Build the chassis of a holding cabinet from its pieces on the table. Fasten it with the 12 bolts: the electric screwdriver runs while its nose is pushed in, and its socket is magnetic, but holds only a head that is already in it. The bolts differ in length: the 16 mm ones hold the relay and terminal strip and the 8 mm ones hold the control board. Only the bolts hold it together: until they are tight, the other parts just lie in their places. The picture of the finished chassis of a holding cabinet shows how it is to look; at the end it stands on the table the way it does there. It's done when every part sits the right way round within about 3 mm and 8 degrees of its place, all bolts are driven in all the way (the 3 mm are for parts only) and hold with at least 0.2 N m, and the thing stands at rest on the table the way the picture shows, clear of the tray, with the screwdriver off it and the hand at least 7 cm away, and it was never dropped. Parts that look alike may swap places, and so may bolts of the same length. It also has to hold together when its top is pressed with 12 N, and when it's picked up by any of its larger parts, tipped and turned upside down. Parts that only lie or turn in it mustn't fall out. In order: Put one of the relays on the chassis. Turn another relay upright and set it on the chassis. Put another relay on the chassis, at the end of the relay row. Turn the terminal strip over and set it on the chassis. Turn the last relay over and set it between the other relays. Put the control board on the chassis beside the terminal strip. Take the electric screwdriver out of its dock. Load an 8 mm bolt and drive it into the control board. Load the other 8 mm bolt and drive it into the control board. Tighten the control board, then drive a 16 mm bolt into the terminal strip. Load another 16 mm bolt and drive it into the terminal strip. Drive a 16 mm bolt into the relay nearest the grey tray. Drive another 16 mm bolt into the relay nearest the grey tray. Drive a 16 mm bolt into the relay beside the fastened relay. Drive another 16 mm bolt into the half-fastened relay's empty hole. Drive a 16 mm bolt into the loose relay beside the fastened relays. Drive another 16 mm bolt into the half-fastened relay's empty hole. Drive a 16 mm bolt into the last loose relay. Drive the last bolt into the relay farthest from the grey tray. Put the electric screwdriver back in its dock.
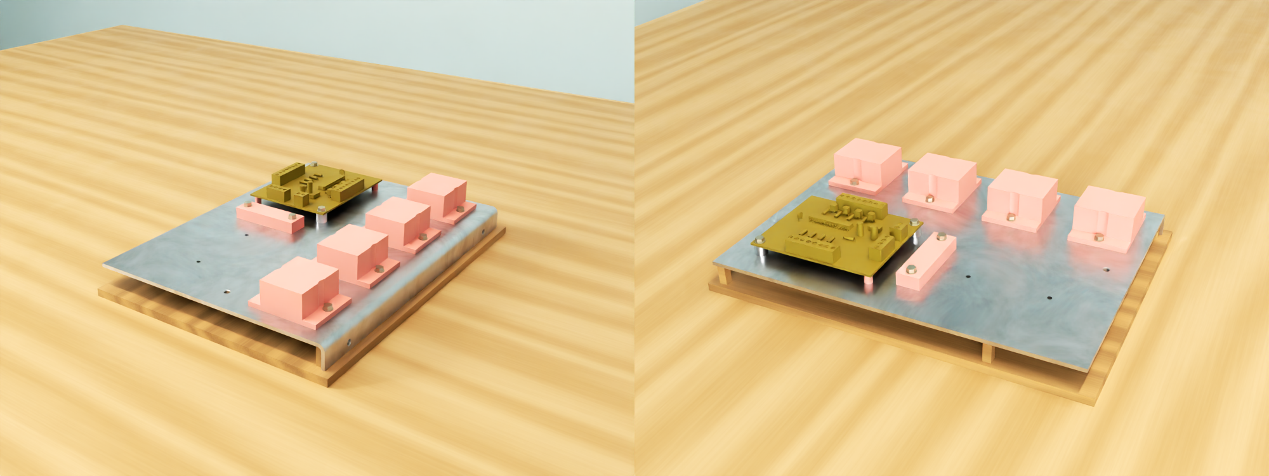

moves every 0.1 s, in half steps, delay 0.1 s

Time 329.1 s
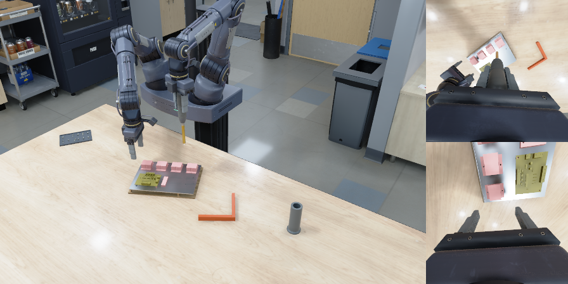C533 R418726585501600500484500401081e406629653 L466672574499600499568499427031e514592634

hold
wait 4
R499498504500500500503
R492500506500494500500 L494502501
R481502512500488500491 L486510499
R466500521500480500500 L473522494
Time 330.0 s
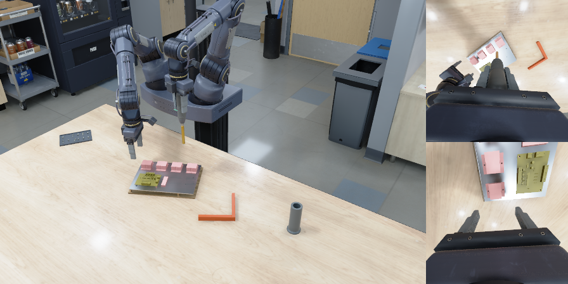C533 R417726586501600500487500401081e406629653 L466673574499600499568499427031e514592633

R452500532498470500480 L461530489
R434502544498458500500 L449542482
R422502554500450500477 L438552477498500501500
R415504554500448502500 L437556479
R412506553500444502488 L442554482
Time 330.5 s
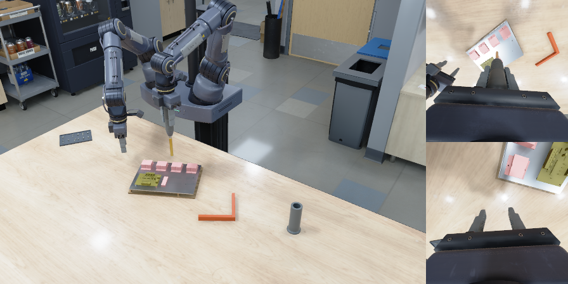C533 R400727596501600500524500403050e393624659 L452686569499600498568499427031e506596623

R416508552500444500500 L454544487
R413508556500444500490e428502543 L465536490498500501500
R413506556500444500500 L479526495
R411504555500444502491 L490516500
R415506556500444502500 L498504501
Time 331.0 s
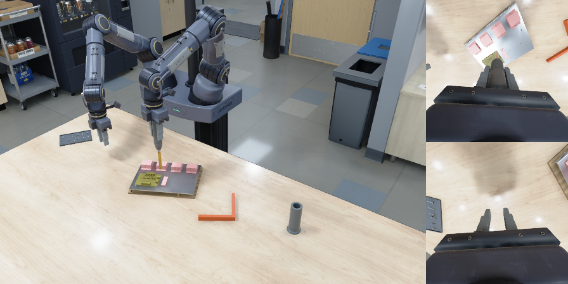C533 R376730610501600500570499428021e375623671 L442697565499600497568499427031e496603613

R415508556500442500493
R417508557502444500500
R414506560500444502497 L500498502
R418504559500444502500e450514556
R415502558500442500500
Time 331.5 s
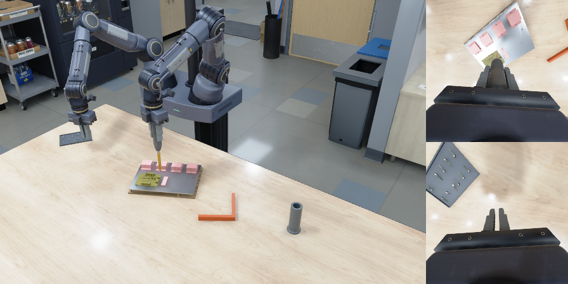C533 R352732625500600500597500474008e360624685 L442698565499600497568499427031e496603613

R415504554500444500500 L501496502
R418508551500446502500
R430514545500454502500
R444522536502462500500
R459528525502474500500
